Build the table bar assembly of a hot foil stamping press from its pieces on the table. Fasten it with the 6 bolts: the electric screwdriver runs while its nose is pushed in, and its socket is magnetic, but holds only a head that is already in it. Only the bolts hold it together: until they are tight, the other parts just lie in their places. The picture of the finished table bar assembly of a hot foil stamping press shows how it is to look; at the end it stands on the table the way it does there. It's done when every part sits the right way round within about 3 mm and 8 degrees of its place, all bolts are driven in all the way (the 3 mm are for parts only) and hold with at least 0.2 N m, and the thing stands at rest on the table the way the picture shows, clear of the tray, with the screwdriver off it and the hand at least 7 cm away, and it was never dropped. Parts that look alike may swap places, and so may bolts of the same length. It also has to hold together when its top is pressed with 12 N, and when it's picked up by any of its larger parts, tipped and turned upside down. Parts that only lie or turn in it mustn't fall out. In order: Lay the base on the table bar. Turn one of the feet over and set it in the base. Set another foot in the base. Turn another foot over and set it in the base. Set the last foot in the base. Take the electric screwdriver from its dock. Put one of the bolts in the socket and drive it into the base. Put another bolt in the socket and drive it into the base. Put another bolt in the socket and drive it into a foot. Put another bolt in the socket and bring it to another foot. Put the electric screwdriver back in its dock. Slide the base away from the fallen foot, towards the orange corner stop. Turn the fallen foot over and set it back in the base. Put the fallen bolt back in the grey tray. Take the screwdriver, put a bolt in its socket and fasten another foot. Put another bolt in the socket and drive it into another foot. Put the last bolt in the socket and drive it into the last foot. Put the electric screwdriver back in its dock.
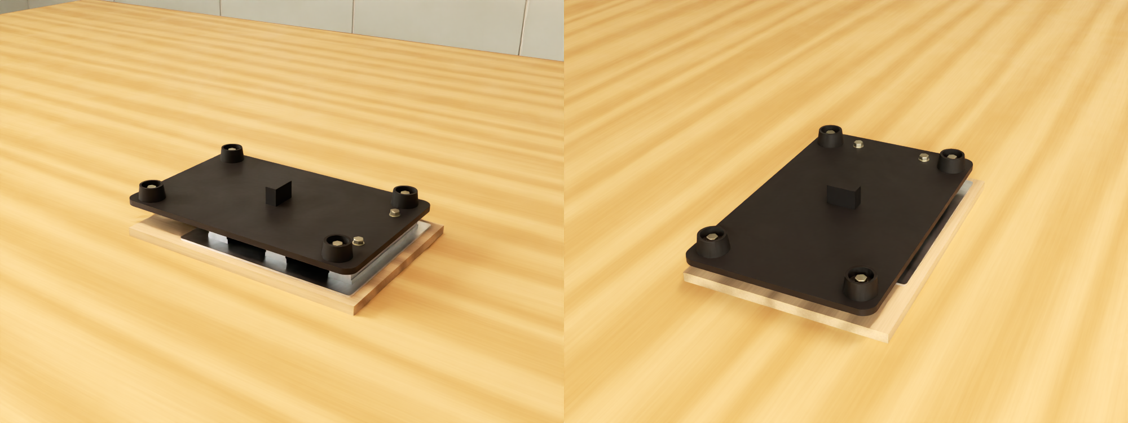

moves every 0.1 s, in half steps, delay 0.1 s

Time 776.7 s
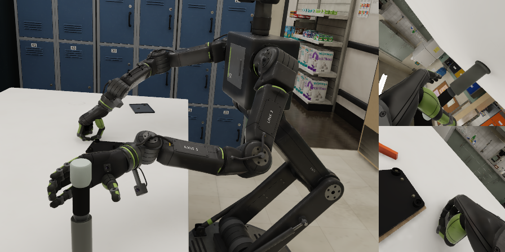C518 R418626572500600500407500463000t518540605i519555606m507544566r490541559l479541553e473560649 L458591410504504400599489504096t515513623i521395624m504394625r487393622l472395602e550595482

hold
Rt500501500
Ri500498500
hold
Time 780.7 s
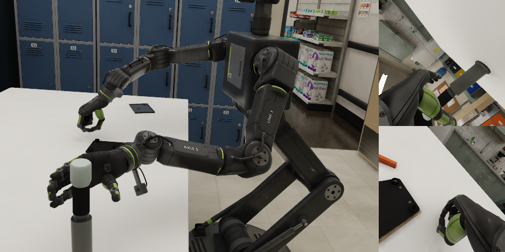C518 R418617572500600500407500463000t518541605i519554607m507545565r490543558l478541552e472556651 L458591410504504400599489504096t515513623i521395624m504394625r487393622l472395602e550595482

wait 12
R503498504
R507496517500506500500
R511494535500512500500
R517492550500516500500
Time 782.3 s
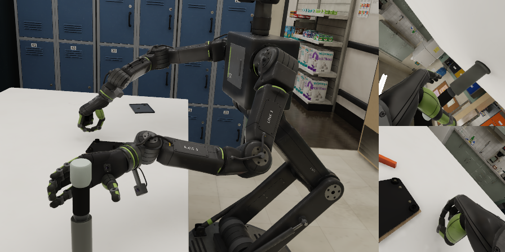C518 R419617573500600500406500465000t518541605i519554607m507545565r490543558l478541552e472556652 L458591410504504400599489504096t515513623i521395624m504394625r487393622l472395602e550595482

R525490561500522500500e507492549
R529486575500526500500
R531484587500528500500
R529482593500530500500
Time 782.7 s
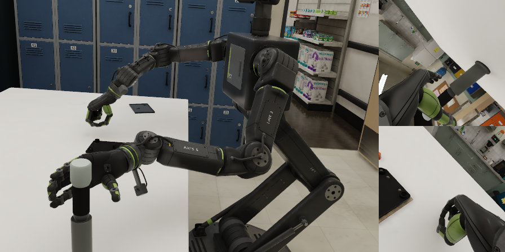C518 R424616586500600500402500480000t518541605i520554607m507545565r490543558l478541552e474555663 L458591410504504400599489504096t515513623i521395624m504394625r487393622l472395602e550595482

R530486597500532500500e526488567
R528488597500532500500
R527492593500532498500
R532496594502532498500
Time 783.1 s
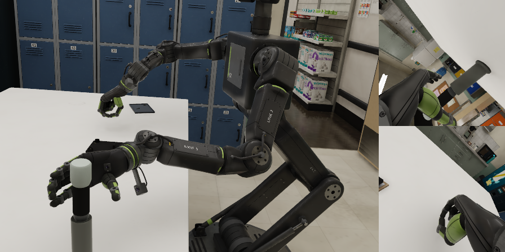C518 R430612607499600500400499504000t518541605i520554607m507545565r490543558l478541552e480553679 L458591410504504400599489504096t515513623i521395624m504394625r487393622l472395602e550595482

R534498594502532500500t500502500
R534500596500532500500e540490557
R534502596500530498500
R532504594500530498500
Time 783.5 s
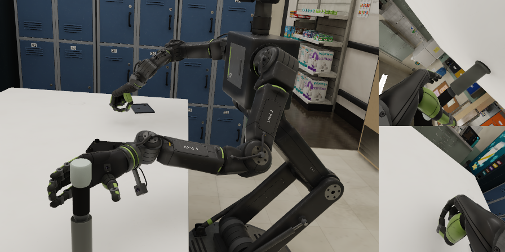C518 R438612630500600500405500531000t518541606i519554607m507545565r490543558l478541552e492551695 L458591410504504400599489504096t515513623i521395624m504394625r487393622l472395602e550594482

R531508592502532500500
R529508593502532500500
R527510593500532500500
R527512591500532500500
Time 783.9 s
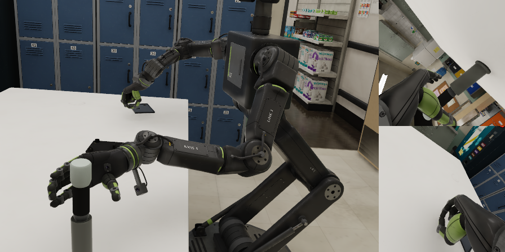C518 R445614648500600500413500550000t518541606i519554607m507545565r490543558l478541552e500550703 L458591410504504400599489504096t515513623i521395624m504394625r487393622l472395602e550594482

R529514589500530500500
R529512587500530498500
R528510583502530498500
R525512573502526500500
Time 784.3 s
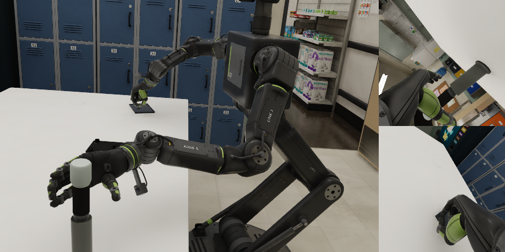C518 R452617670500600499430501571000t518541606i519554607m507545565r490543558l478541552e514547712 L458591410504504400599489504096t515513623i521395624m504394625r487393622l472395602e550594482

R521514562500520500500
R516520542500514500500
R509524523500508500500
R507520507
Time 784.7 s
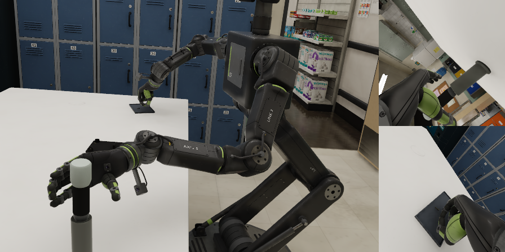C518 R455621681500600500440501580000t518541606i519554607m507545565r490543558l478541552e519546715 L458591410504504400599489504096t515513623i521395624m504394625r487393622l472395602e550594482

R504512499
R504508497
R504508497
Rt500501500i500499500
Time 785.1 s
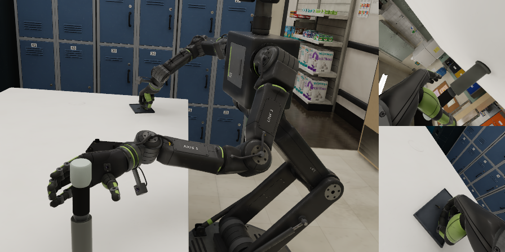C518 R456625682501600500441501581000t518541606i519554607m507545565r490543558l478541552e518547714 L458591410504504400599489504096t515513623i521395624m504394625r487393622l472395602e550594482

R502500500t500499500i500501500
Rt500497500i500503500
hold
hold
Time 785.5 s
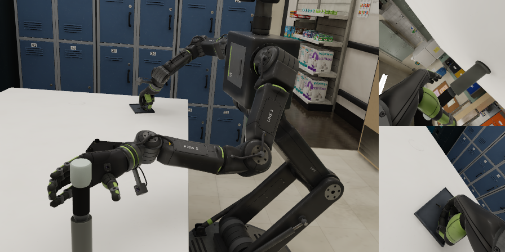C518 R456625682501600500441501581000t518540606i520555607m507545565r490543558l478541552e518547714 L458591410504504400599489504096t515513623i521395624m504394625r487393622l472395602e550594482

Rt500497500i499504500
hold
hold
Ri500502501
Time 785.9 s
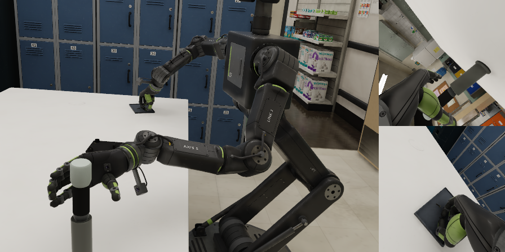C518 R456625682501600500441500581002t518536606i519560607m507545565r490543558l478541552e518547714 L458591410504504400599489504096t515513623i521395624m504394625r487393622l472395602e550594482

hold
hold
hold
hold
Ri500500501
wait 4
R502490500500498500500
R502478502500494500500i500499500
R502478502500482502500m500499503r500499502l500499502
